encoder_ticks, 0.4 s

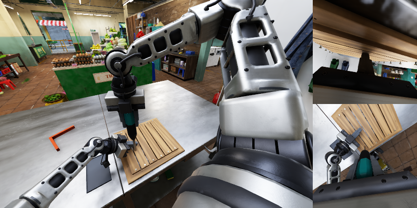R joints -33 137 39 121 -58 69 -87, 362 -209 1028, 0 0 -100, -64 -77 0, 32. L joints 59 -12 -85 43 -70 41 -67, 436 -252 799, -10 -80 -60, 99 -12 0, 0. Torso joints 398. Base. Head -47 33. Camera 101 -65 1292, 57 -61 -54, -73 -68 0
1672,3606,2491,3424,1387,2828,1059,32,2715,1908,1078,2541,1252,2517,1281,0,398,0,0,2048,1515,2422

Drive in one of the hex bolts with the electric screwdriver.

1546,3628,2602,3477,1302,2806,1022,0,2715,1906,1075,2536,1250,2518,1282,0,398,0,0,2048,1516,2422
